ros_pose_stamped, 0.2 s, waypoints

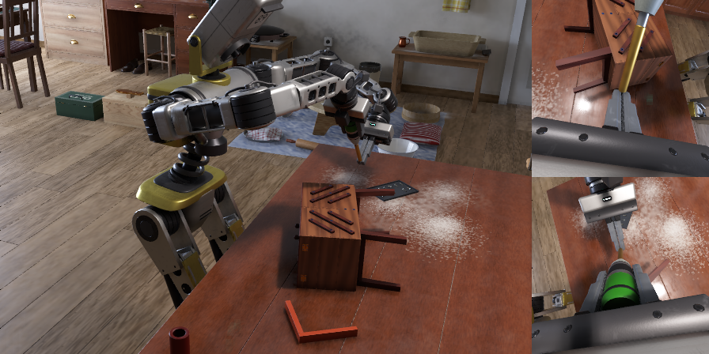R 403 141 311, -1 58 -81, 100 0 0, 37. L 402 235 191, 0 -75 -67, -100 -1 0, 1. Base. Camera 987 -1352 885, -45 79 -41, 86 50 2
right_pose: {position: {x: 0.4027, y: 0.1411, z: 0.3108}, orientation: {x: -0.673, y: -0.674, z: -0.214, w: 0.217}}
right_gripper: {position: 0.0368}
left_pose: {position: {x: 0.4018, y: 0.2348, z: 0.1905}, orientation: {x: 0.648, y: -0.643, z: 0.290, w: 0.288}}
left_gripper: {position: 0.0015}
base: {forward: 0.0000, left: 0.0000, turn_left: 0.000}

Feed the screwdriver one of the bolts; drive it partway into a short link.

right_pose: {position: {x: 0.4020, y: 0.1407, z: 0.3113}, orientation: {x: -0.673, y: -0.673, z: -0.217, w: 0.217}}
right_gripper: {position: 0.0000}
left_pose: {position: {x: 0.4015, y: 0.2320, z: 0.1942}, orientation: {x: 0.644, y: -0.643, z: 0.294, w: 0.292}}
left_gripper: {position: 0.0000}
